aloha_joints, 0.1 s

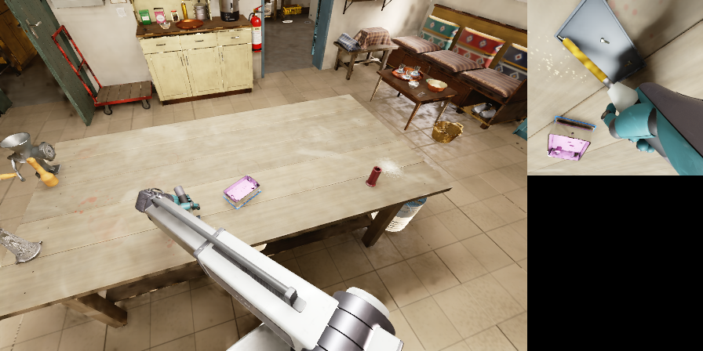R joints -35 73 278 -45 -83 -54, 709 250 63, 27 -95 -16, 19 22 -96, 0, tips 36 65 102, 19 32 76, 5 29 74, -8 25 72, -21 28 72. Torso joints 685. Base. Camera 31 151 904, 65 -19 -73, -27 -96 0
[-0.606, 1.278, 0.278, -0.779, -1.446, -0.940, 0.00, 0.036, 0.065, 0.102, 0.019, 0.032, 0.076, 0.005, 0.029, 0.074, -0.008, 0.025, 0.072, -0.021, 0.028, 0.072, 0.685, 0.000, 0.000, 0.000]

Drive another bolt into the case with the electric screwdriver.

[-0.601, 1.283, 0.272, -0.753, -1.418, -0.948, 0.00, 0.034, 0.075, 0.096, 0.019, 0.031, 0.052, 0.005, 0.030, 0.062, -0.008, 0.027, 0.053, -0.018, 0.027, 0.046, 0.685, 0.000, 0.000, 0.000]
